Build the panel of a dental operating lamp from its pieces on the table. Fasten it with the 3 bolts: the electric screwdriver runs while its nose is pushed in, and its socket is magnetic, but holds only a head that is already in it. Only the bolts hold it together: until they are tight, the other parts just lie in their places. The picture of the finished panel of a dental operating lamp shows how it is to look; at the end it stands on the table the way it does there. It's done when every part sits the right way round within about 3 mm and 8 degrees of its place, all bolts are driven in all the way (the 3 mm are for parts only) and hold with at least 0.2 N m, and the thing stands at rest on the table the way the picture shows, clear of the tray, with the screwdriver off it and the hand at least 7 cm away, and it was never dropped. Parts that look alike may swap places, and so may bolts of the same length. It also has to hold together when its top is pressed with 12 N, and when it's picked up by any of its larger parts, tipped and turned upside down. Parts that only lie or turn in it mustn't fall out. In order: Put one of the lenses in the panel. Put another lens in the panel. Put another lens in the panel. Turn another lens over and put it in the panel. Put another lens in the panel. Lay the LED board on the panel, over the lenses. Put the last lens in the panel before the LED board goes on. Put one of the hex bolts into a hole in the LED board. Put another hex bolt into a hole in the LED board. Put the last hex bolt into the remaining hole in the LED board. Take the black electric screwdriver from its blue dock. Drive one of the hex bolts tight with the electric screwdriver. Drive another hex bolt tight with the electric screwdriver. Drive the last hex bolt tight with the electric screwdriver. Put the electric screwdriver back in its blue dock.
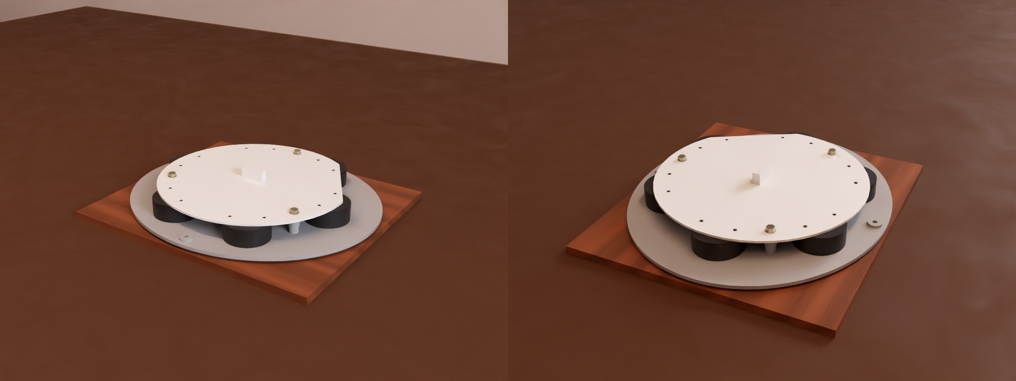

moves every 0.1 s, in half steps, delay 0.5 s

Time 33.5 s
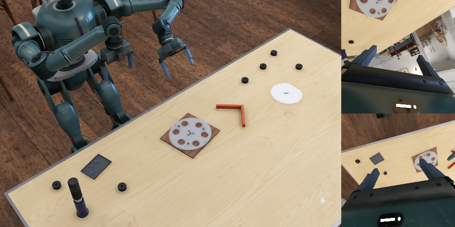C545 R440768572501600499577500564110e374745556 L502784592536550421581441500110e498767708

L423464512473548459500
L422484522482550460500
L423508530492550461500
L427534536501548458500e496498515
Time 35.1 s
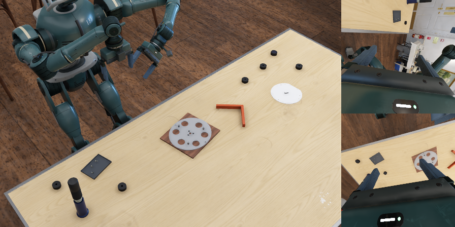C545 R440768572501600499577500564110e374746556 L455799611442551437453415474110e494768721

Re498494496 L559538558531504467500
L554530553529502469500e498510502
Re500494496 L549520543523500471500
L542518540520498476500e498510502
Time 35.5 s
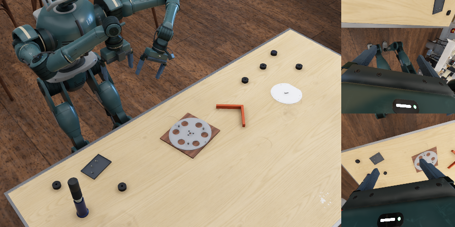C545 R440769572501600499577500564110e374746556 L465822629461586466424450459110e494768723

Re500494496 L536508532516498480500
L529508527514498484500e500510500
Re500496496 L522502516509500489500
L511504511505500493500e500508500
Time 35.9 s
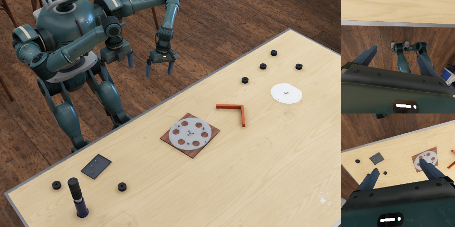C545 R440768572501600499577500564110e374746556 L477829640482597485414477454110e493768724

Re498494496
L500502502e500508500
Re498494498
Le500510500
